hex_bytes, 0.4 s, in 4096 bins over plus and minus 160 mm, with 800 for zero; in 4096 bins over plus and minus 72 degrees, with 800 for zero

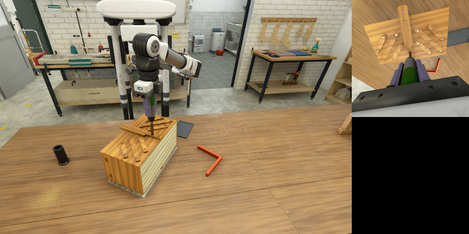R -86 327 557, 0 100 -1, 37 1 93, 31. Base. Camera 1380, 1 54 84, 100 -2 0

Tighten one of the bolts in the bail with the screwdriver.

800800807800800800FFE800800800
